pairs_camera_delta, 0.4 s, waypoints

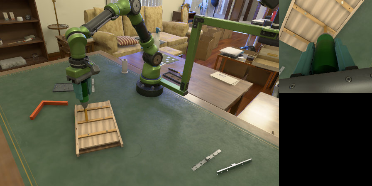R -225 2 711, -6 85 53, -45 45 -77, 38. Camera 1331, 5 -85 -53

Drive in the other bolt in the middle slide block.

position x=+0 y=+4 z=+3 rotation rx=+0.0 ry=+0.1 rz=-0.2 grip=-38
